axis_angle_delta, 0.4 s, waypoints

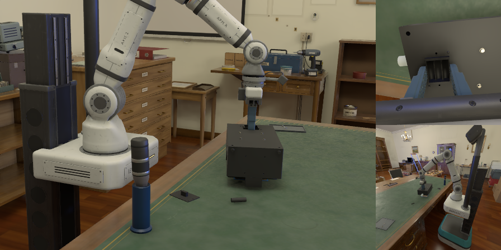R 503 125 131, 0 0 -100, 28 -96 0, 37. Base. Camera 793 -1250 461, -33 91 -24, 94 35 3

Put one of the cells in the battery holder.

position: 0.0 -0.1 0.2; rotation: -0.63 -0.71 -0.30 0.1; gripper: 5.2
base: 0.0 0.0 0.0
